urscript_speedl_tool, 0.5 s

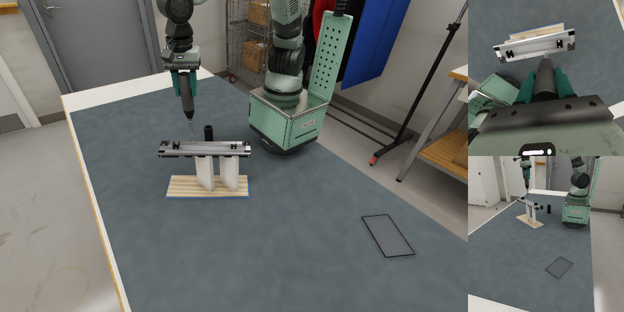R -141 340 701, 0 100 0, -100 0 0, 37. Camera 1482, 0 65 76, 100 0 0

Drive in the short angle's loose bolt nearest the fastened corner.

speedl(in_tool([-0.002, -0.007, 0.009, 0.00, 0.00, 0.00]), a=5)
rq_move(181)
